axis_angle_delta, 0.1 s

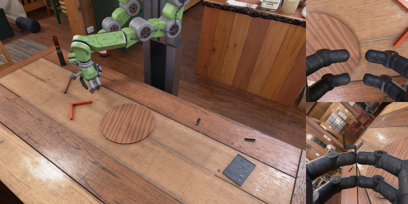R 441 -89 974, 21 98 -1, 67 -15 -73, 0, tips 18 -7 129, 18 6 130, -18 6 130, -18 -7 130. L 557 -6 989, -1 -1 -100, -17 -99 1, 18, tips 18 17 131, 18 -17 130, -18 -16 131, -18 16 130. Base. Camera 1108 758 1710, -61 -42 -68, -56 83 0

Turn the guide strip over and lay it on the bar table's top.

right position: 0.1 1.2 0.8; rotation: -0.17 -0.98 0.10 17.5; thumb: 0.0 0.7 -0.5; index: 0.0 -1.1 -0.8; middle: 0.0 -1.2 -0.8; ring: 0.0 1.3 -0.9
left position: 0.9 0.4 0.0; rotation: 0.00 -0.03 1.00 7.8; gripper: 1.9; thumb: 0.0 0.0 0.0; index: 0.0 0.0 0.0; middle: 0.0 0.0 0.0; ring: 0.0 0.0 0.0
base: 0.0 0.0 0.0
